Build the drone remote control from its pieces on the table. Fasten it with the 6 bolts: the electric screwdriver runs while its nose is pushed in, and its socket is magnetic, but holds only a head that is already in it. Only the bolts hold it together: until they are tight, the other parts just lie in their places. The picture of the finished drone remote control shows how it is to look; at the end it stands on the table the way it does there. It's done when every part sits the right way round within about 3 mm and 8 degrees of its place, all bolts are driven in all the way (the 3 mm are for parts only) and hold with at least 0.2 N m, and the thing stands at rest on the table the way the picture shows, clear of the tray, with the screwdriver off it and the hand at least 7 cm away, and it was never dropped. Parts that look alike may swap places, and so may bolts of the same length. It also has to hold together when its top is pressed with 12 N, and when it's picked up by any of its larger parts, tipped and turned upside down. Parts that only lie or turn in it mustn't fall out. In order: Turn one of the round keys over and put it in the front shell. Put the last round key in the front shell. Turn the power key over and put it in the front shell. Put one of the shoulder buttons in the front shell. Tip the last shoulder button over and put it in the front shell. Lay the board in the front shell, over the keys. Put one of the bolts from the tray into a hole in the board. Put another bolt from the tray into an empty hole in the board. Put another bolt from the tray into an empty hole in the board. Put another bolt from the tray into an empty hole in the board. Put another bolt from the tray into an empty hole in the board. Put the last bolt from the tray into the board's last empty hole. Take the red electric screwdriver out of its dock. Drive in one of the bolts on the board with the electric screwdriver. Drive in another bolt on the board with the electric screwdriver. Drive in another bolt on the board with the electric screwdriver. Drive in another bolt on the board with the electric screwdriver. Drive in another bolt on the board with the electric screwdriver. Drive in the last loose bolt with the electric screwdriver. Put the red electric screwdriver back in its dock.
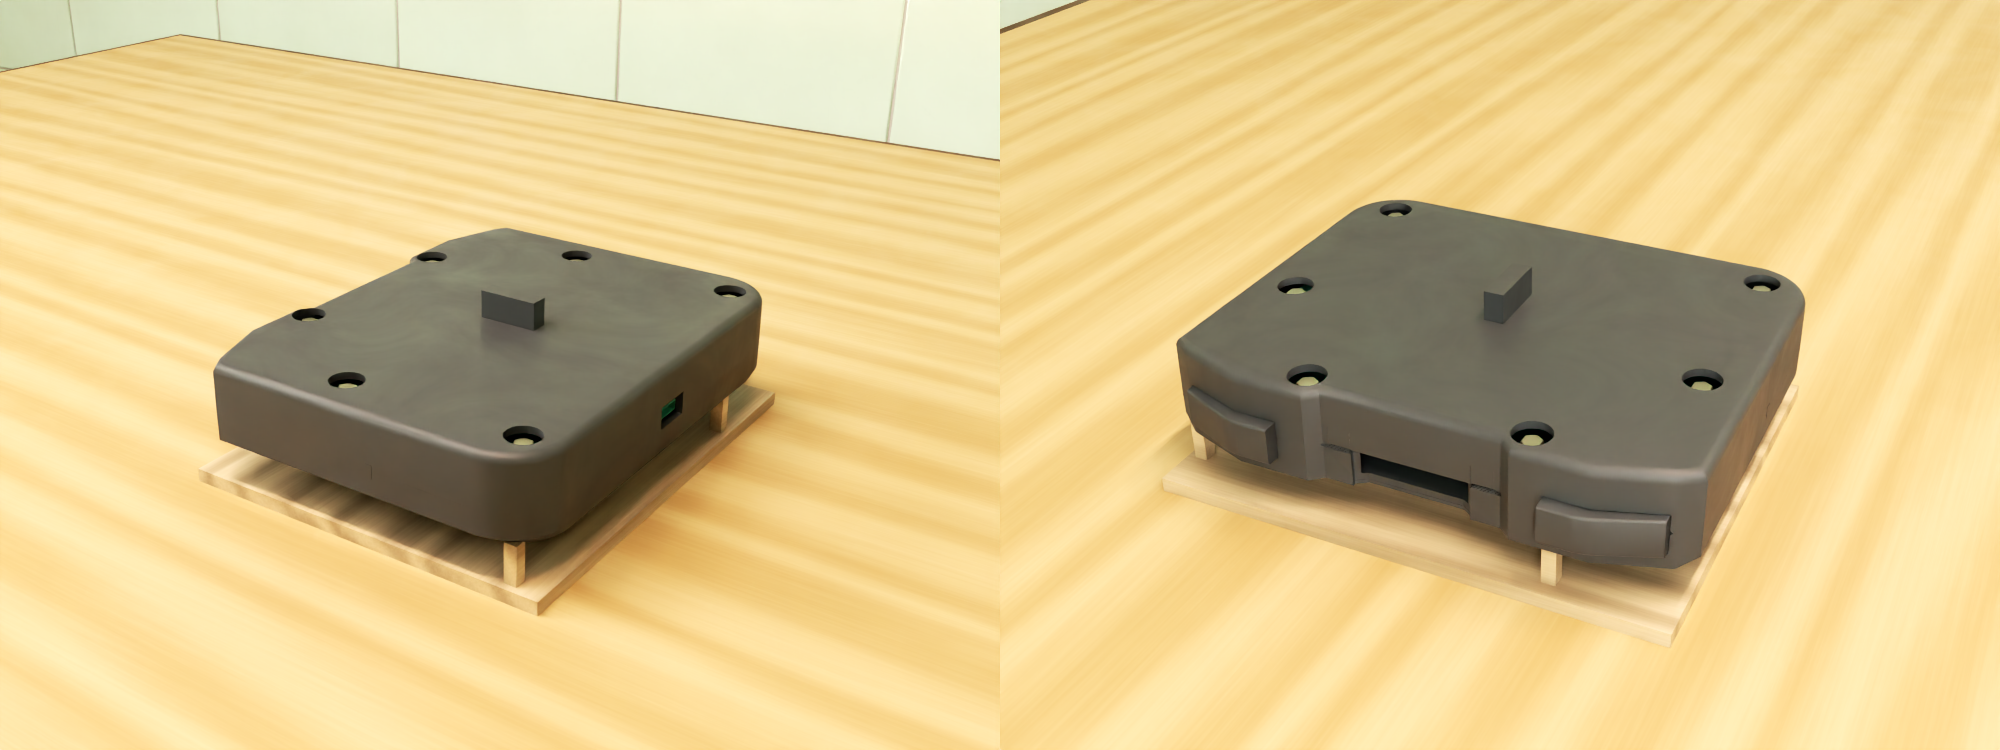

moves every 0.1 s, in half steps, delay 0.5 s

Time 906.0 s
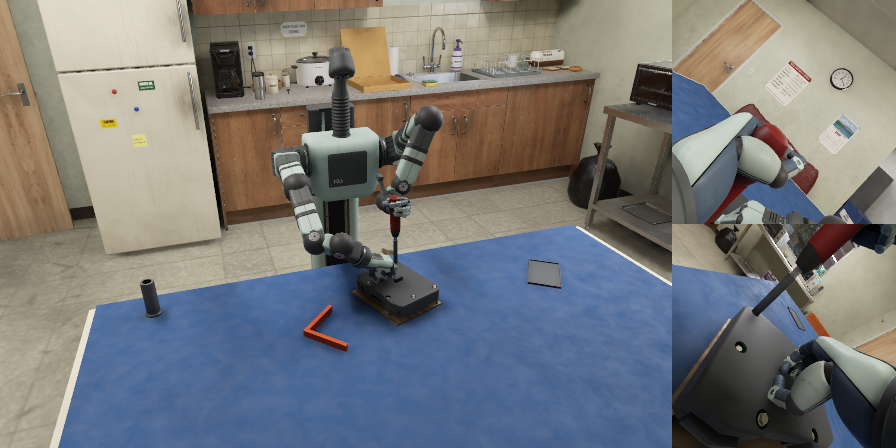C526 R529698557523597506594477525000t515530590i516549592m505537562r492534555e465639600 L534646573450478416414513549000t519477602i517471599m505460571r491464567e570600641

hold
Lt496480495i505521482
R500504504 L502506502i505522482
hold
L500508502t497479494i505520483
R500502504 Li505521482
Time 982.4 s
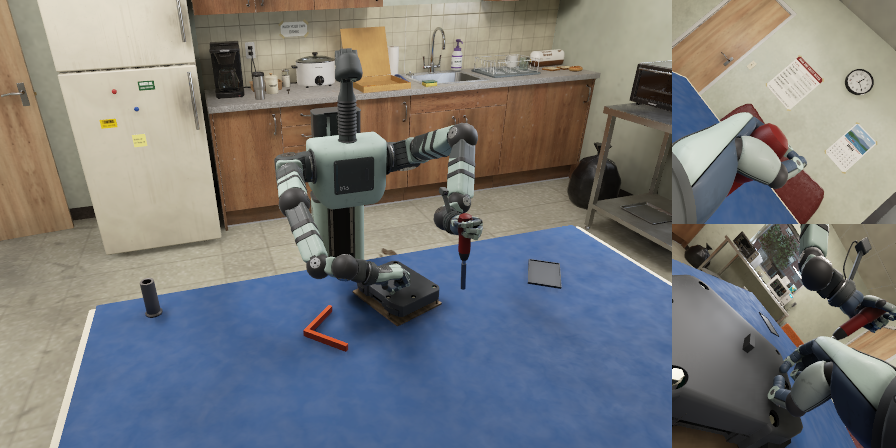C526 R539695542545589512586454522000t514530591i516549592m505537562r492534555e464643580 L571638524451473417413507549000t519478602i517472599m504461570r491465565e593610624

L433500552
L428502535
L422500514
L422498500
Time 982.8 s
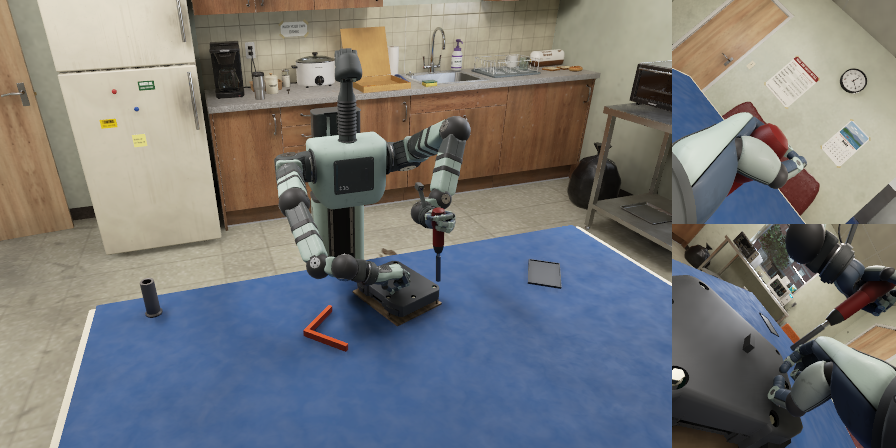C526 R539695542545589512586454522000t514530591i516549592m505537562r492534555e464643580 L556638535451473417413507549000t519478602i517472599m504461570r491465565e587604624

L418498498
L418496500
L419496502
L434498501
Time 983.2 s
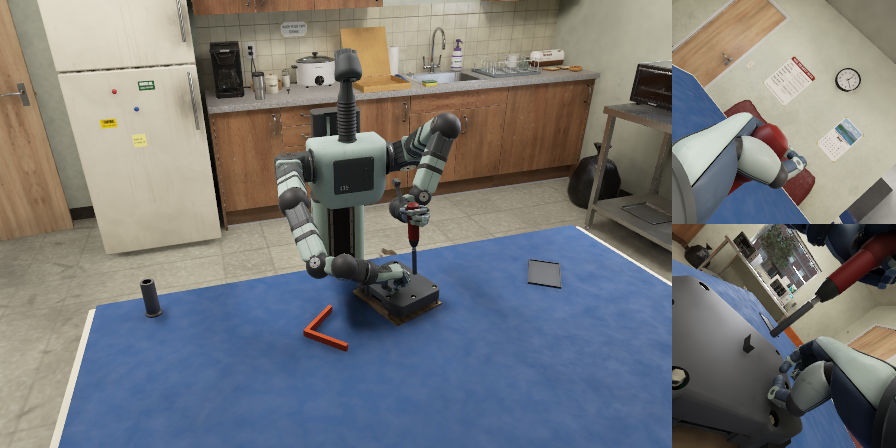C526 R539695542545589512586454522000t514530591i516549592m505537562r492534555e464643580 L540639545451473417413507549000t519478602i517472599m504461570r491465565e579603622

L450504501
L472510503
L489514505
L502510504
